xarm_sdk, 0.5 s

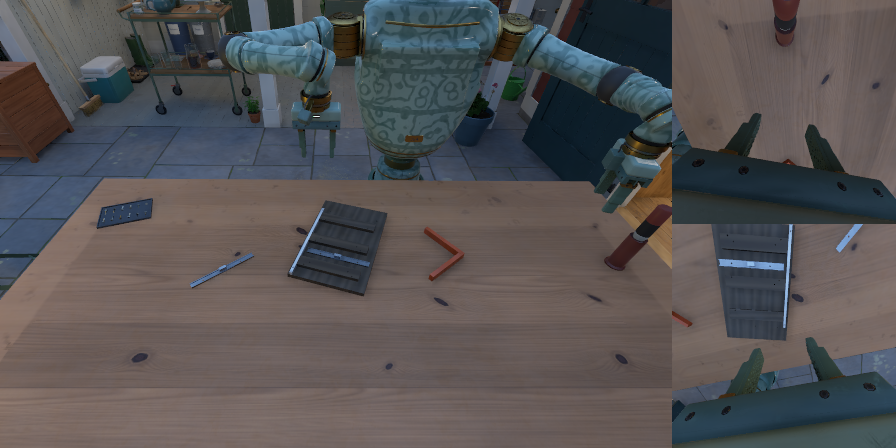R 410 -308 246, -1 0 -100, -1 -100 0, 59. L 554 356 219, 0 0 -100, 95 -31 0, 62. Base. Camera 1136 -270 690, -72 1 -69, 0 100 1
right.set_servo_cartesian([409.9, -307.8, 246.5, -179.9, 0.4, -0.6])
right.set_gripper_position(459)
left.set_servo_cartesian([553.7, 355.6, 218.7, 179.8, 0.1, 72.1])
left.set_gripper_position(481)
base.move(0.0, 0.0, 0.0)

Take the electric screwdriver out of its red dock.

right.set_servo_cartesian([409.8, -307.7, 246.6, -179.9, 0.3, -0.6])
left.set_servo_cartesian([565.8, 451.9, 241.0, 180.1, 0.1, 46.9])
left.set_gripper_position(519)
base.move(0.0, 0.3, 0.0)
